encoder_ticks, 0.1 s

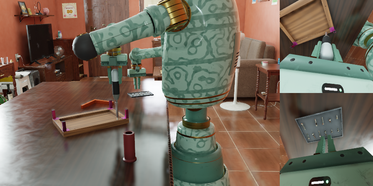R joints 34 48 -37 79 85 -100 95, 461 -417 46, -1 1 -100, 76 64 0, 10. L joints 73 38 -81 128 112 -118 54, 343 123 209, 0 -2 -100, -95 -30 0, 32. Torso joints 368. Base. Camera -227 1250 483, 36 -90 -26, -93 -37 -3
2435,2599,1631,2947,3020,910,3127,10,2878,2481,1131,3501,3327,706,2664,32,368,0,0,2048

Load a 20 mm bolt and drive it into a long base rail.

2435,2599,1631,2947,3020,910,3127,10,2870,2482,1129,3499,3316,709,2661,22,368,0,0,2048
